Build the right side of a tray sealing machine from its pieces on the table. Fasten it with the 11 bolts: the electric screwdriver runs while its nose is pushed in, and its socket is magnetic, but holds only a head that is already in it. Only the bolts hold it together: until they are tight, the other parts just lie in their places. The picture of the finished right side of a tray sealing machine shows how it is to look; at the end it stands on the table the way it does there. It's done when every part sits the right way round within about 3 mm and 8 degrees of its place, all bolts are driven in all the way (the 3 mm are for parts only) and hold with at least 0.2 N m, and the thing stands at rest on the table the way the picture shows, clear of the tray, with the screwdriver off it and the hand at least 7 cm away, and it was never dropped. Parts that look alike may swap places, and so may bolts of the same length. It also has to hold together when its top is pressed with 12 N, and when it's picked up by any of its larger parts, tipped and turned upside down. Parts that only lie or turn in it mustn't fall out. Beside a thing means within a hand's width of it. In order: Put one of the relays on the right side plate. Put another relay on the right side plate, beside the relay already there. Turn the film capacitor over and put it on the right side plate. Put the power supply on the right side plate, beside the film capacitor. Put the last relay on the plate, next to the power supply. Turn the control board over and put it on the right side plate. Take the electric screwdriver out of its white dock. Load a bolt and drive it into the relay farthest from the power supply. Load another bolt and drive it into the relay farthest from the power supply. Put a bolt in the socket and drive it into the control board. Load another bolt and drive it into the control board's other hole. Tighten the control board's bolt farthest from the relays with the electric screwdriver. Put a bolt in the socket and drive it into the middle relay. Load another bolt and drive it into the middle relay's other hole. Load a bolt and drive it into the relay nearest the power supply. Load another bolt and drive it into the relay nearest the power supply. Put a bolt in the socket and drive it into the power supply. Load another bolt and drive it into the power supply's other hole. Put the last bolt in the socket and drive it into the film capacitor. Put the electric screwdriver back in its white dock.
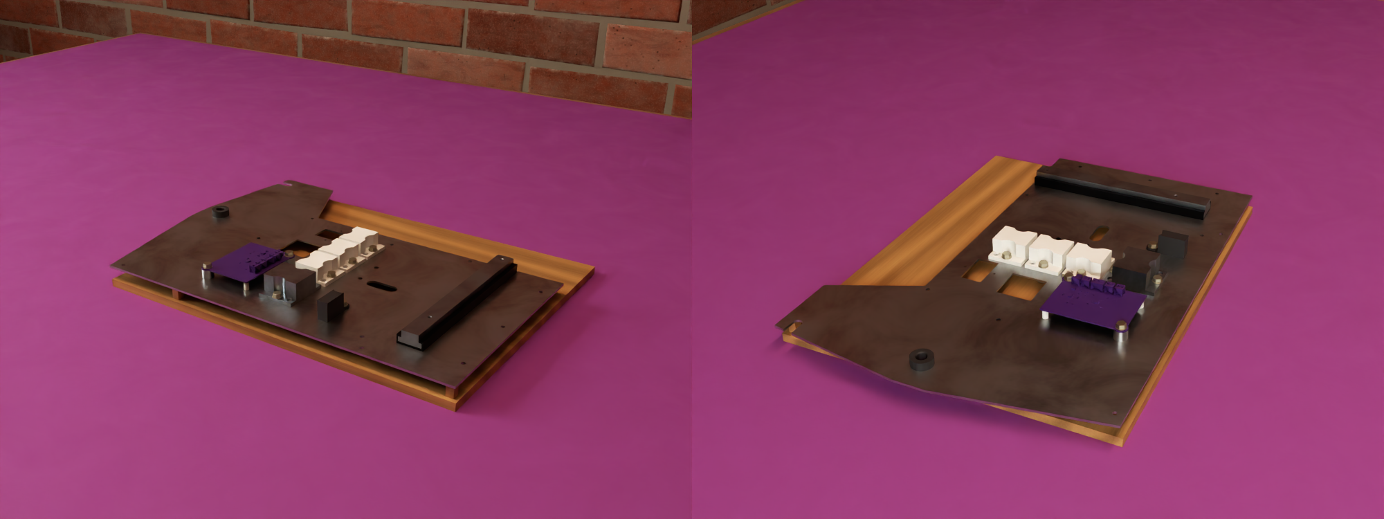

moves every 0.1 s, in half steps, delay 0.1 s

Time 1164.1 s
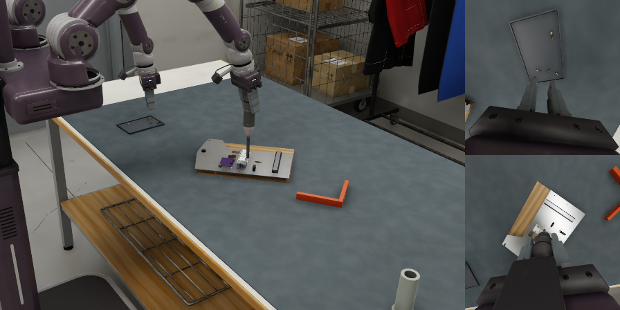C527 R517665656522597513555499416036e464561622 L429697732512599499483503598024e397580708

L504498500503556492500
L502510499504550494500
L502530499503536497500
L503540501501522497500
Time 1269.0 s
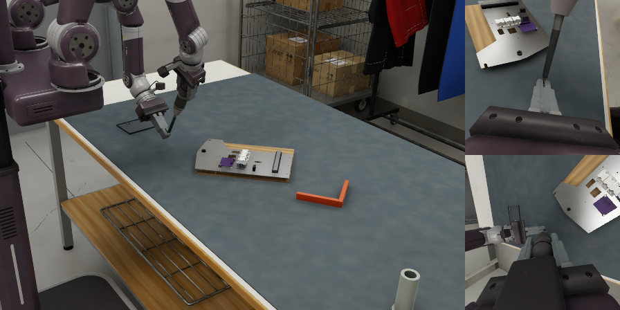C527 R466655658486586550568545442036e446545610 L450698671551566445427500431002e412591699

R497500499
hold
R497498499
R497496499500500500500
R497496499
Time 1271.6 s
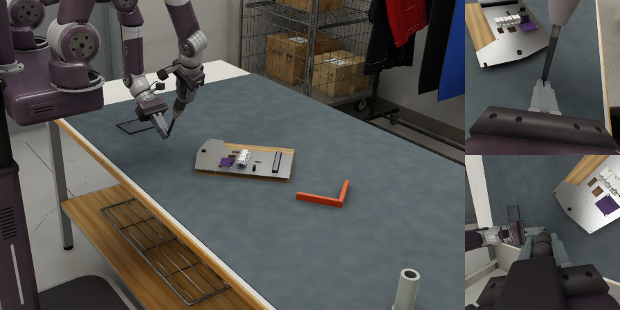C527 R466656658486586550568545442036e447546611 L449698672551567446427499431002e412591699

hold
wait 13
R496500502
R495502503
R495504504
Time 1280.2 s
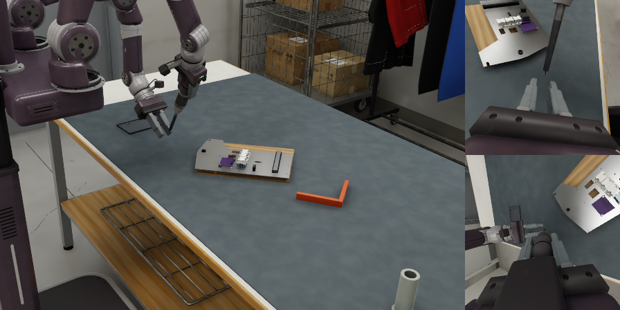C527 R467652657486585551567546442036e446543609 L448696674551566446427500431024e411589701

R538482487497504497500 L483492539529530487500
R554484484491506495500 L487498539536536483500
R564490482485510491500 L487500539538542482500
R569500482481514487500 L486502537539544484500
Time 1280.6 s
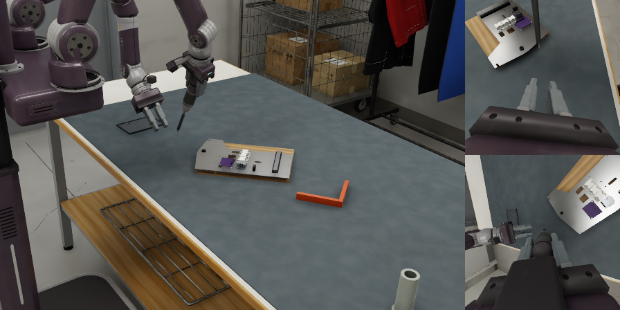C527 R475649654488587548567542439036e449542607 L444694682548572450416520450024e407584705

R573504482478518486500 L488502536539544484500
R576506483477518484500 L488502536537546485500
R577506485479518483500 L489500538535546486500
R577504485479518483500 L487500539534546489500
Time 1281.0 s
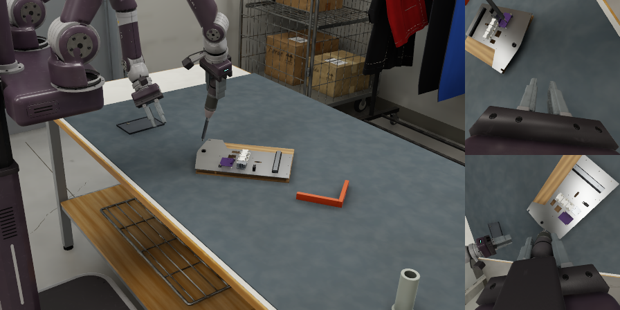C527 R494651650504595531561522424036e454543611 L441695691540581457409542495024e404581706

R574502484481518482500 L488500541534548489500
R569504482483518482500 L487502539533550489500
R551514486487514486500 L486502537532550492500
R530526493491508491500 L487500539532550492500
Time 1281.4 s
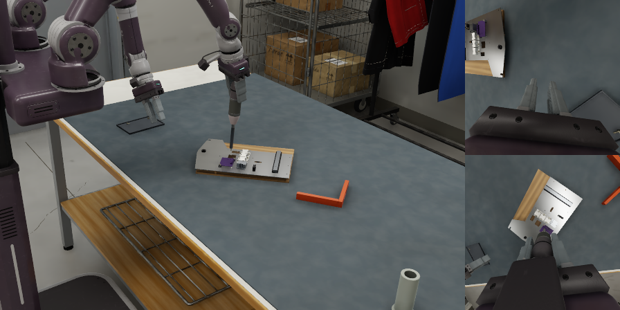C527 R508653646518597517554505416036e458545613 L439696699534587464418546533024e403579707

R513528499 L487500539530552493500
R502520499 L487500539528552494500
R497510499 L489500538527552496500e506494508
L489500538527554496500
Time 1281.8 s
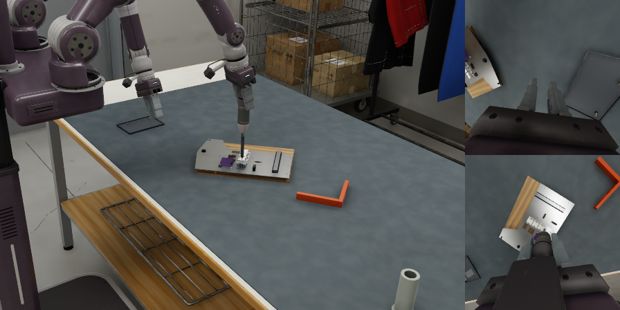C527 R513659646522597513551500414036e461550616 L436696709526593473446537575024e403577709

L487500539525554497500
L487500539526554499500
L487498539525554502500
R497496497 L486498537523556503500
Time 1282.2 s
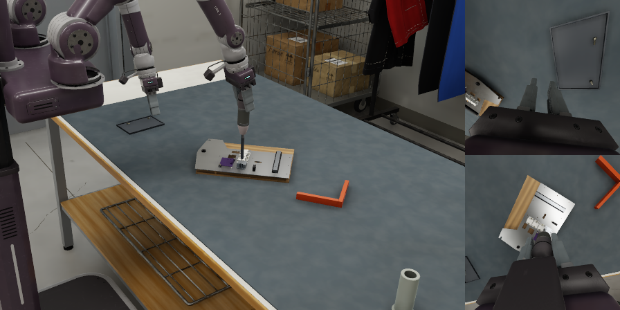C527 R513660646522597513551500414036e462550616 L434696717519596481478523595024e403577710

L486500537521556503500
L486502537520556504500
R497496499499500498500 L487502539518554505500
L485506540517552508500
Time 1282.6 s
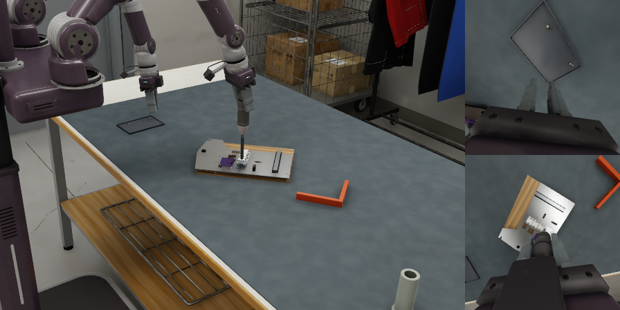C527 R513660646522597513551500414036e462550616 L432697726511599490521508598024e403577711

L486520542512540508500
L488536541506524504500
L492536535505512502500
L494528520503504501500
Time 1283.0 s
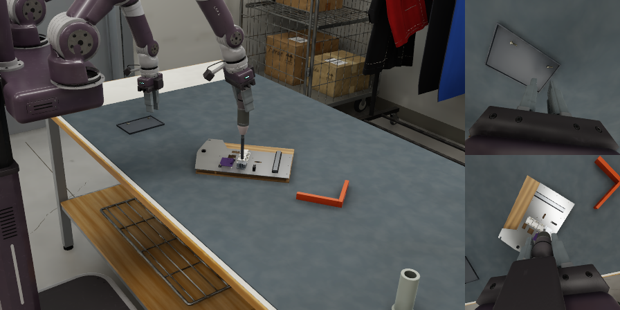C527 R513660646523597512551499414036e461550616 L429703736504600496550501586024e402585714

L495514509
hold
hold
hold
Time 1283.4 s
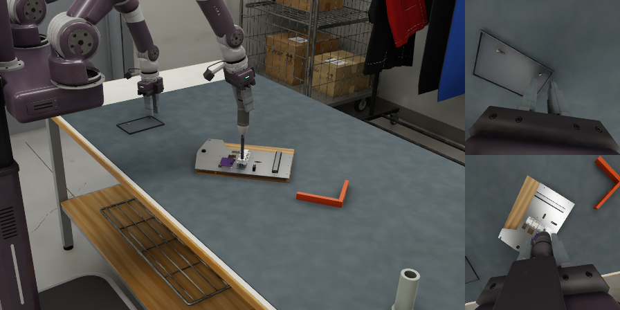C527 R513660646523597512551499414036e461550616 L429706739504600497551501586024e402588715

hold
hold
hold
hold
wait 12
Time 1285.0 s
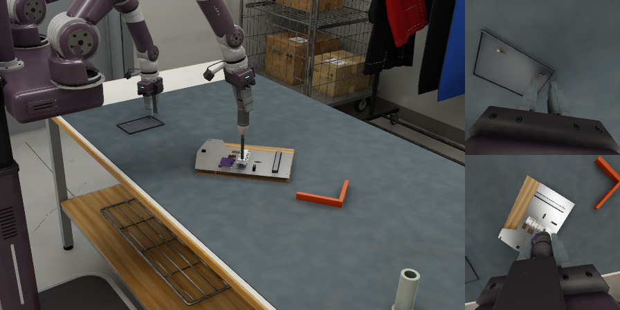C527 R513660646523597512551499414036e461550616 L429706738504600497551501586024e402588715

hold
hold
hold
hold
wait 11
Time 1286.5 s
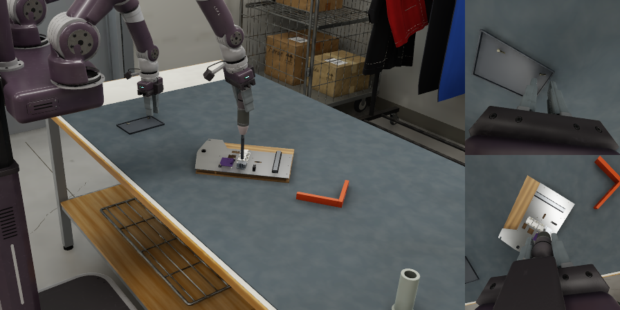C527 R513660646523597512551499414036e461550616 L429706738504600497551501586024e402588715

hold
hold
hold
hold
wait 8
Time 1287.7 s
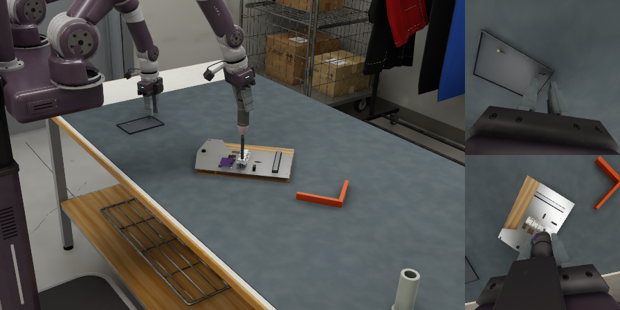C527 R513660646523597512551499414036e461550616 L429706738504600497551501586024e402588715

hold
hold
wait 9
R499492498
R499482498
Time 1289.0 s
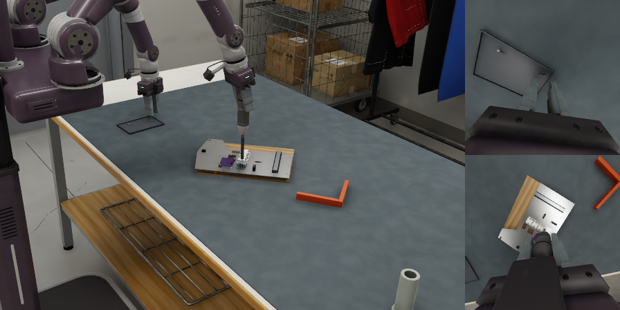C527 R513660646523597512551499414036e461550616 L429706738504600497551501586024e402588715

R505478496
R515484489
R524492485
R524498485
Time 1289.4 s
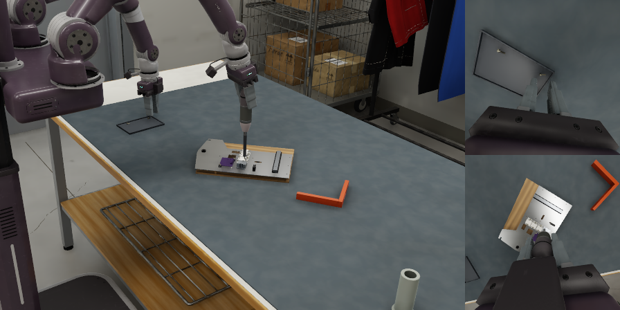C527 R516657644523597512551499414036e462549614 L429706738504600497551501586024e402588715

R517502490
R508508494
R500512496
R497512497
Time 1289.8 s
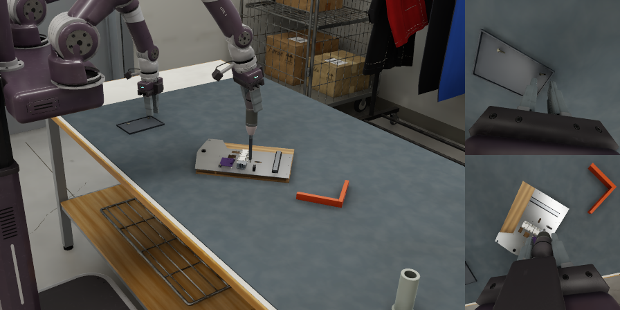C527 R519659642523597512551499414036e464551614 L429706738504600497551501586024e402588715

R497508499
hold
R497498499
hold
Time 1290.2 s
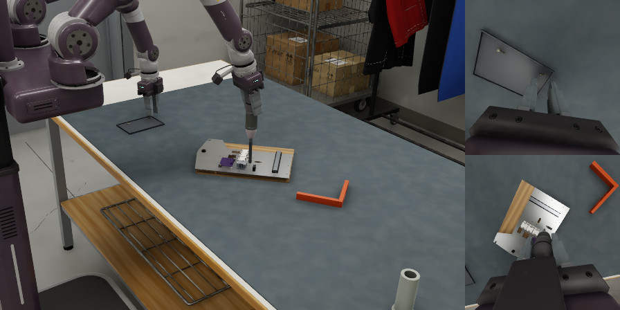C527 R519661642523597512551499414036e465553614 L429706738504600497551501586024e402588715

hold
hold
hold
hold
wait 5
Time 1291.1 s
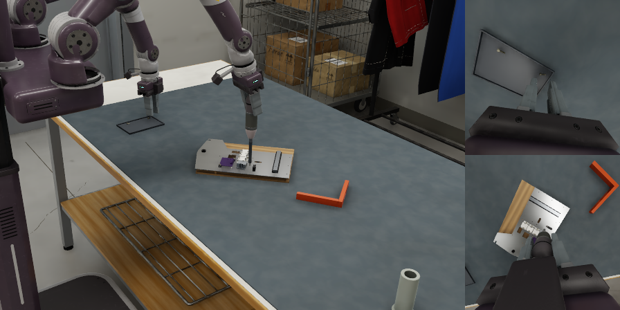C527 R519661642523597512551499414036e465553614 L429706738504600497551501586024e402588715

hold
hold
hold
hold
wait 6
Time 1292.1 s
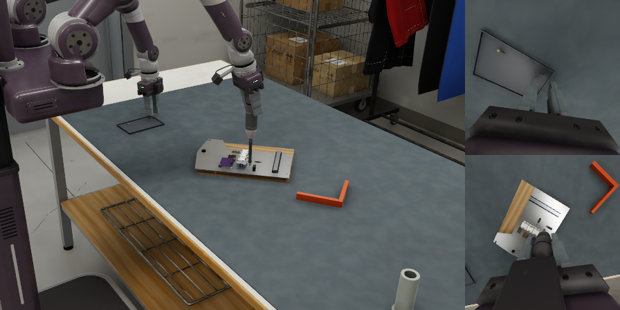C527 R519661642523597512551499414036e465553614 L429706738504600497551501586024e402588715

hold
hold
hold
hold
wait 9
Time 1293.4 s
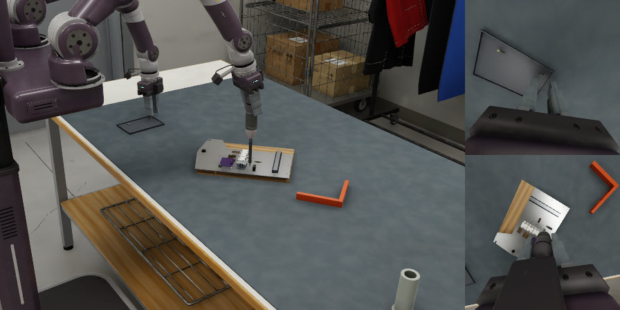C527 R519661642523597512551499414036e465553614 L429706738504600497551501586024e402588715

hold
hold
hold
hold
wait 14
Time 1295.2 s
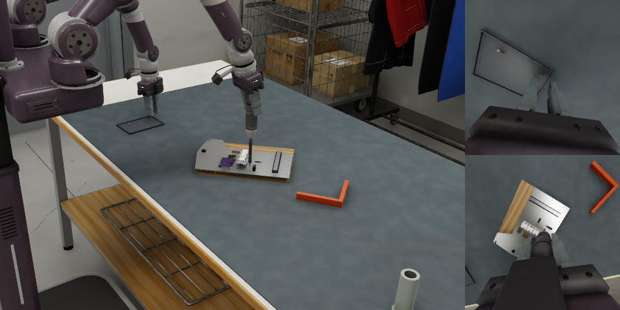C527 R519661642523597512551499414036e465553614 L429706738504600497551501586024e402588715

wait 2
R497496499
R496496500
R494498501
hold
R496498500
hold
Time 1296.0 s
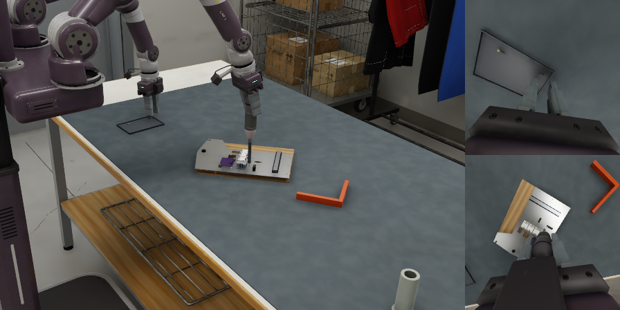C527 R518662643523597512551499414036e465553614 L429706738504600497551501586024e402588715

R496496500
hold
R497494499
R497494499
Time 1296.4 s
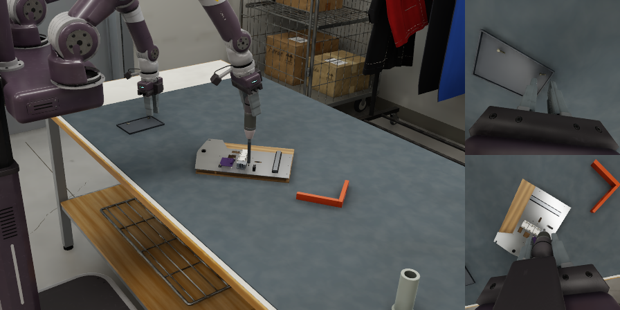C527 R518662643523597512551499414036e465553615 L429706738504600497551501586024e402588715

hold
R496496500
hold
hold
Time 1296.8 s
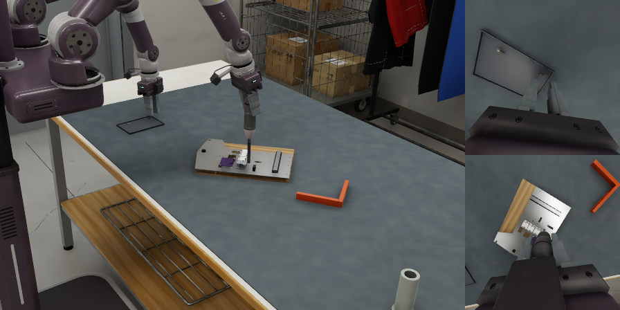C527 R517662643523597512551499414036e464553615 L429706738504600497551501586024e402588715

R495494498
hold
hold
hold
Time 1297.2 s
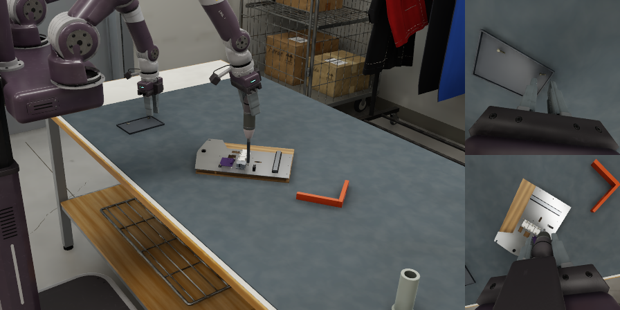C527 R517662643523597512551499414036e464553615 L429706738504600497551501586024e402588715

hold
hold
hold
hold
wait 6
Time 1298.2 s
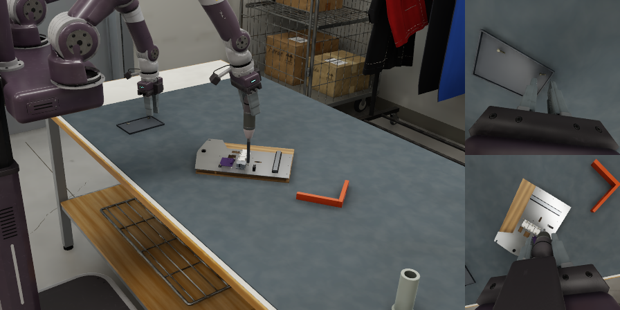C527 R517662643523597512551499414036e464553615 L429706738504600497551501586024e402588715

hold
hold
hold
hold
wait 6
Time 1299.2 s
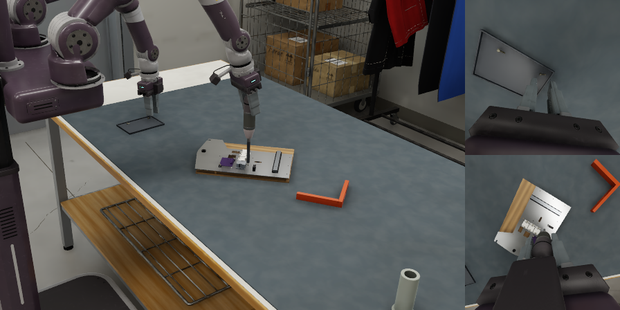C527 R517662643523597512551499414036e464553615 L429706738504600497551501586024e402588715

hold
hold
hold
hold
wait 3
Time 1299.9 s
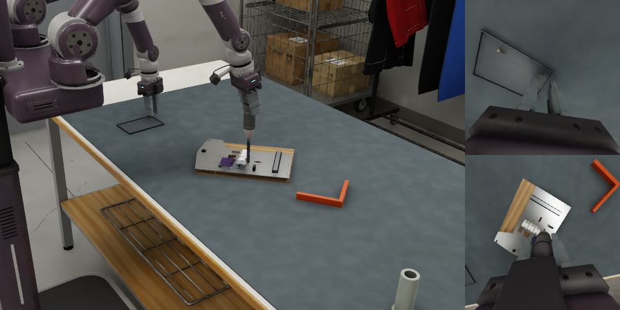C527 R517662643523597512551499414036e464553615 L429706738504600497551501586024e402588715

hold
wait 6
R497496499
hold
R495498498
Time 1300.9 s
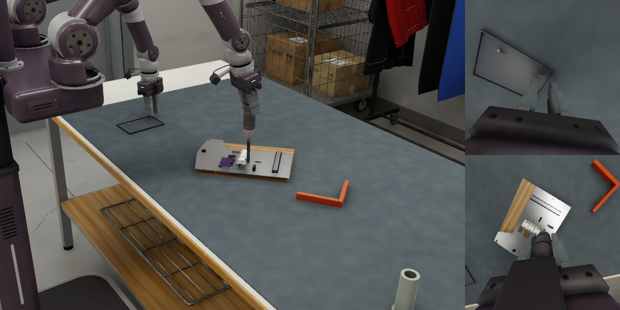C527 R517662643523597512551499414036e464553615 L429706738504600497551501586024e402588715

hold
R497496499
hold
hold
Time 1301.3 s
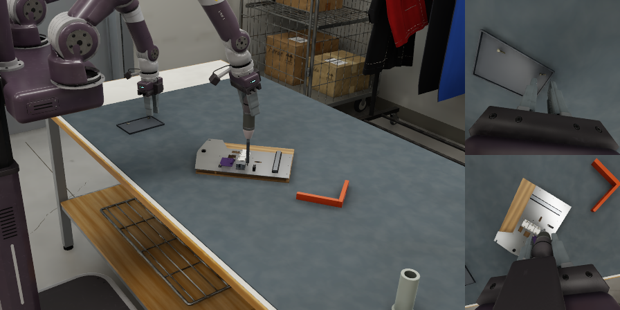C527 R517662643523597512551499414036e464553615 L429706738504600497551501586024e402588715

hold
hold
hold
hold
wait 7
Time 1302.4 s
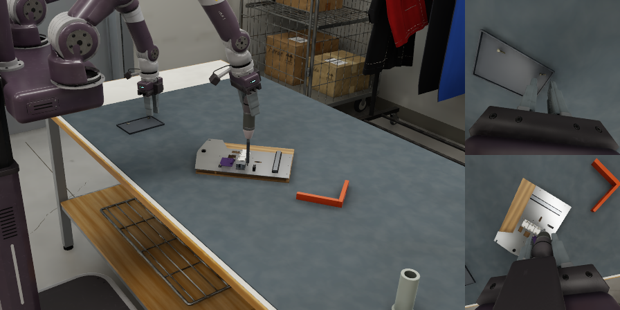C527 R517662643523597512551499414036e464553615 L429706738504600497551501586024e402588715

hold
hold
hold
hold
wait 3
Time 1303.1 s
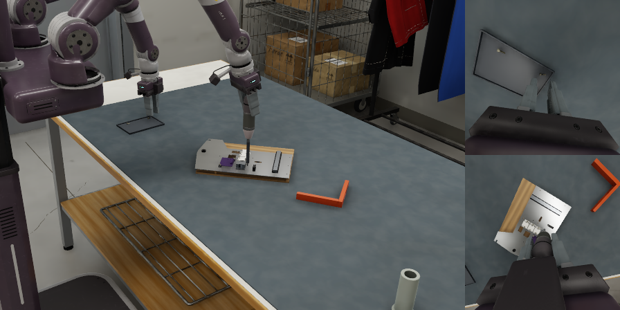C527 R517662643523597512551499414036e464553615 L429706738504600497551501586024e402588715

hold
hold
hold
hold
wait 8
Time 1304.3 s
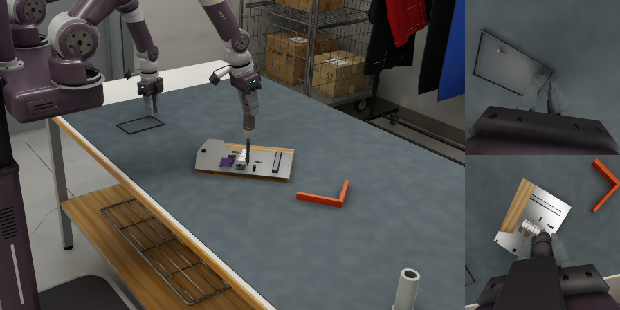C527 R517662643523597512551499414036e464553615 L429706738504600497551501586024e402588715

R499494498
R504492498
R505484497
R501472497
R492470502
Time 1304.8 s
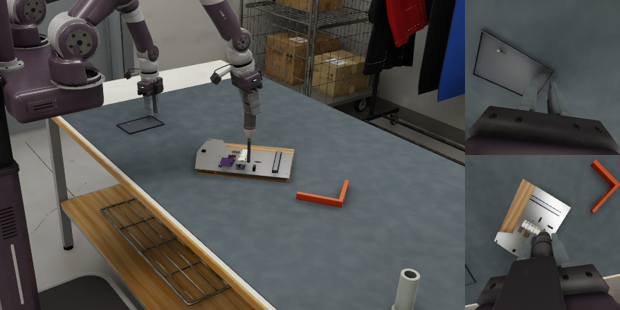C527 R518661643523597512551499414036e464552614 L429706738504600497551501586024e402588715

R479478507
R474488510
R476496509
R481504507
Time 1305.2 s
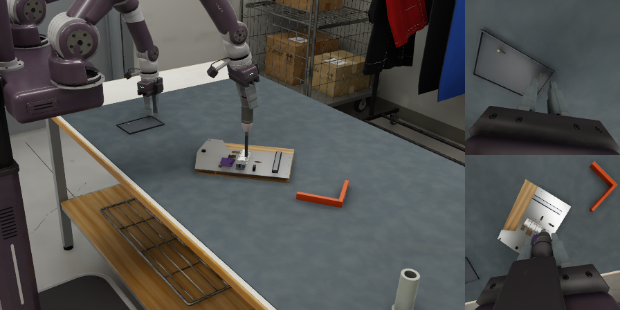C527 R515657644523597512551499414036e461549615 L429706738504600497551501586024e402588715

R489512501
R495510498
hold
hold
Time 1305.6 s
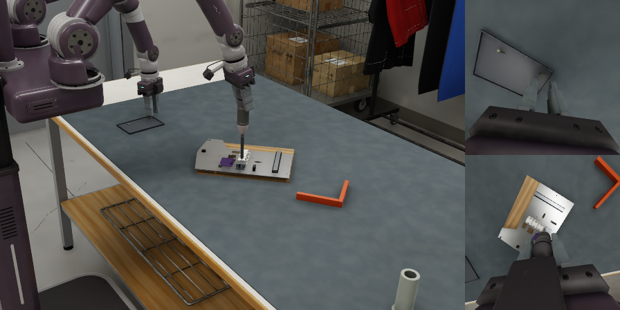C527 R512659645523597512551499414036e461550616 L429706738504600497551501586024e402588715

hold
hold
hold
hold
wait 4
